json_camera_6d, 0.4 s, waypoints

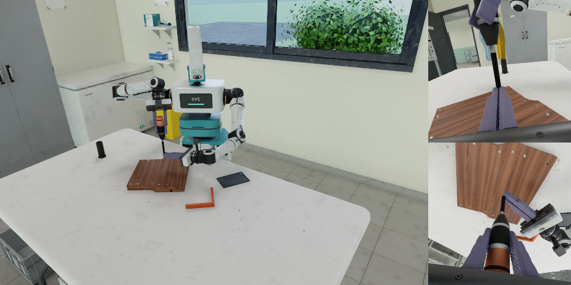R -272 -55 1570, 10 99 -12, 99 -9 8, 36. L -258 68 1637, -91 -3 42, 39 -42 82, 2. Base. Camera 875, -4 -90 -44
{"right": {"position": [-0.272, -0.055, 1.570], "rotation": [-0.074, 0.123, 0.990, 0.993, -0.087, 0.085], "gripper": 0.036}, "left": {"position": [-0.258, 0.068, 1.637], "rotation": [-0.149, -0.908, -0.392, 0.392, -0.418, 0.820], "gripper": 0.002}, "base": [0.000, 0.000, 0.000]}

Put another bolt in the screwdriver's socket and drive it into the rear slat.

{"right": {"position": [-0.272, -0.054, 1.571], "rotation": [-0.072, 0.126, 0.989, 0.992, -0.089, 0.084], "gripper": 0.000}, "left": {"position": [-0.257, 0.068, 1.637], "rotation": [-0.139, -0.908, -0.396, 0.392, -0.418, 0.820], "gripper": 0.014}, "base": [0.000, 0.000, 0.000]}
